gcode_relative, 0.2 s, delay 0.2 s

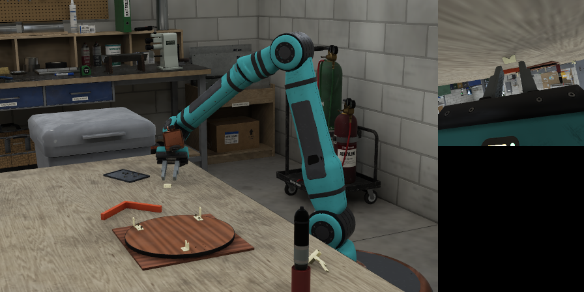R 508 -325 31, 41 72 -56, -87 50 0, 29. Camera 1220 1724 644, -39 -89 -23, -91 41 -2

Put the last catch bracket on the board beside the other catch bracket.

G91 G1 X6.4 Y8.6 Z-7.3 A0.0 B0.0 C0.0 S28.3
